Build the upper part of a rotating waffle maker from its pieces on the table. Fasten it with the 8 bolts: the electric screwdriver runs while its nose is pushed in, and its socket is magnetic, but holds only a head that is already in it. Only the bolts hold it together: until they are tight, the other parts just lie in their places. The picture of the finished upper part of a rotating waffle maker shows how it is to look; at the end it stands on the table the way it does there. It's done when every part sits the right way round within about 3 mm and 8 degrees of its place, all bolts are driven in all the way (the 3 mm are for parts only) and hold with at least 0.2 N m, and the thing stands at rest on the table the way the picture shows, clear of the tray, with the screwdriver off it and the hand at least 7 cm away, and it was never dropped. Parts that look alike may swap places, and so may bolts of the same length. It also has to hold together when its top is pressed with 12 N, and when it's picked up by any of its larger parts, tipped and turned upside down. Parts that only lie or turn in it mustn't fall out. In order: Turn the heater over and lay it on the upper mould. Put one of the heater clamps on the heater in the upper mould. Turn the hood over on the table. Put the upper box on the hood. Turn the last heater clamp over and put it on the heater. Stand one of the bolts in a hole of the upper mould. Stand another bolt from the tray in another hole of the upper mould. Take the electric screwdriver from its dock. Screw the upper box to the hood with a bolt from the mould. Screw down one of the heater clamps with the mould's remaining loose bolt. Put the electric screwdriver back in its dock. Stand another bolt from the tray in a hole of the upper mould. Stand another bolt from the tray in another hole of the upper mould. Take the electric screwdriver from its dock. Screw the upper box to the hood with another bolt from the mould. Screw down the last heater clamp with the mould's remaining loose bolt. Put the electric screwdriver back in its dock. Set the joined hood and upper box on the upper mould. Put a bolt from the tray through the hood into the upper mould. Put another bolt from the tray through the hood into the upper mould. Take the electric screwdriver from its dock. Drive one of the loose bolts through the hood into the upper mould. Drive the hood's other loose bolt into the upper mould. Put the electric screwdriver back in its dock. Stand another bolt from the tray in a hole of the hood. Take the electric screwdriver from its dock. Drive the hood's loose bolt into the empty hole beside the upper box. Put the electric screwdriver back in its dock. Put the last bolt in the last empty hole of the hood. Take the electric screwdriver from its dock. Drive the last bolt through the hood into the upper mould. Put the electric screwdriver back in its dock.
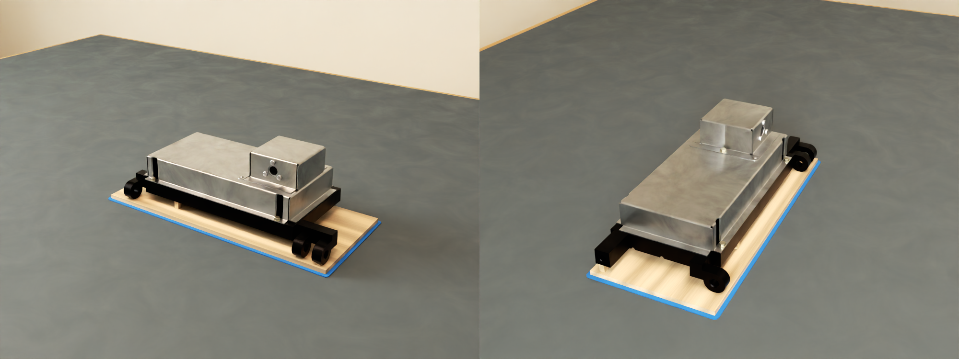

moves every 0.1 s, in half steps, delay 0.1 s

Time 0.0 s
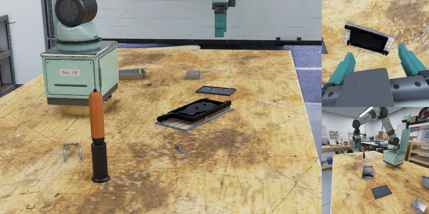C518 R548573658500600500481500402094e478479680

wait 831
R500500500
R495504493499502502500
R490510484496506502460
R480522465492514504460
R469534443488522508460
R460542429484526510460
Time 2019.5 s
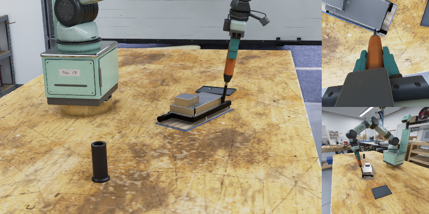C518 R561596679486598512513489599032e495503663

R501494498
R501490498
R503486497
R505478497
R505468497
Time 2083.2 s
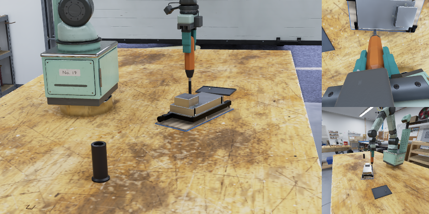C518 R524593691500600500457500410032e471473698

hold
hold
hold
hold
hold
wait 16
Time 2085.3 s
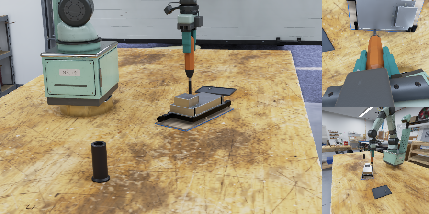C518 R524593691500600500457500410032e471473698

hold
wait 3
R501498498
R503498497
hold
hold
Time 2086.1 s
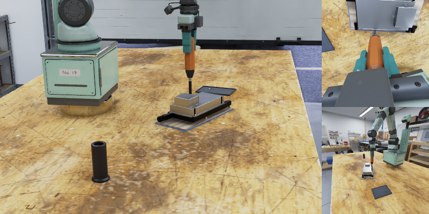C518 R525593691500600500457500410032e471473697

hold
hold
hold
hold
hold
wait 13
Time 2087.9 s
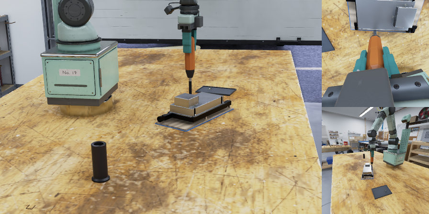C518 R525593691500600500457500410032e471473697

hold
hold
hold
hold
hold
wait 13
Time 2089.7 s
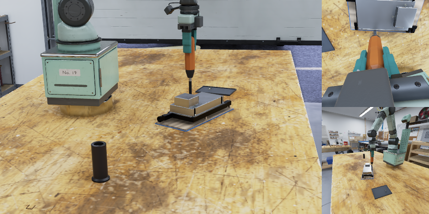C518 R525593691500600500457500410032e471473697

hold
hold
hold
hold
hold
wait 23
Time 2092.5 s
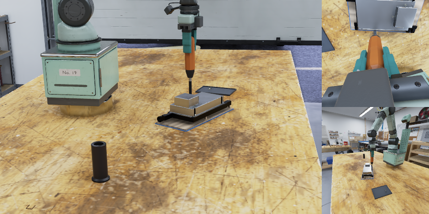C518 R525593691500600500457500410032e471473697

hold
hold
hold
hold
hold
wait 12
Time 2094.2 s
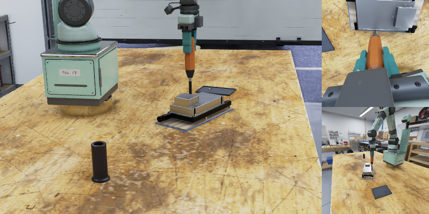C518 R525593691500600500457500410032e471473697

hold
hold
hold
hold
hold
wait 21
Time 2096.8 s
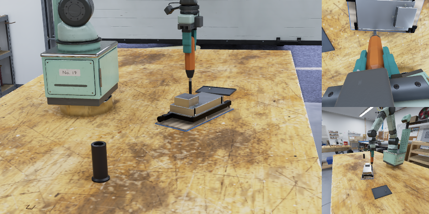C518 R525593691500600500457500410032e471473697

hold
hold
hold
hold
hold
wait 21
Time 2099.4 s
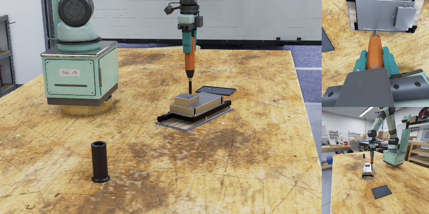C518 R525593691500600500457500410032e471473697

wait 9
R502496501
R504496501
hold
hold
hold
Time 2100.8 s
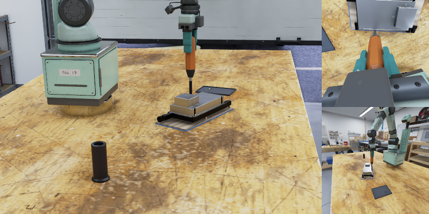C518 R525593691500600501457500410032e471473697

hold
hold
hold
hold
hold
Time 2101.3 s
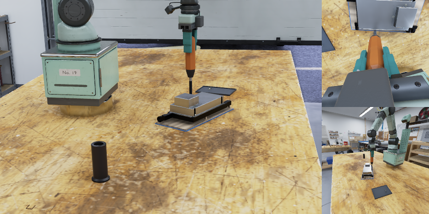C518 R525593691500600501457500410032e471473697

hold
hold
R500498500497500497500
hold
hold
R501498498500500500500
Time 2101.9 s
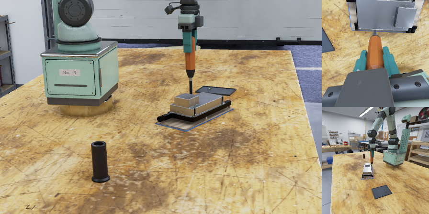C518 R525593691501600499456500410032e471473698

hold
hold
hold
hold
hold
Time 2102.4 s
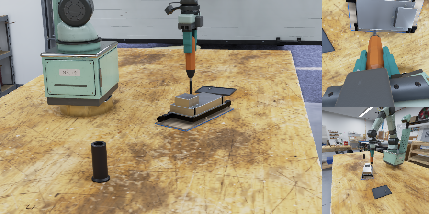C518 R525593691500600500456500410032e471473698

hold
hold
hold
hold
hold
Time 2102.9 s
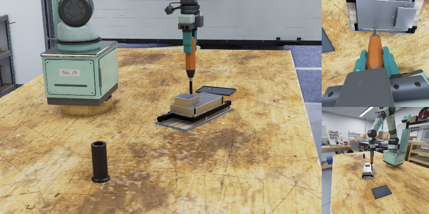C518 R525593691500600500456500410032e471473698

hold
hold
hold
hold
hold
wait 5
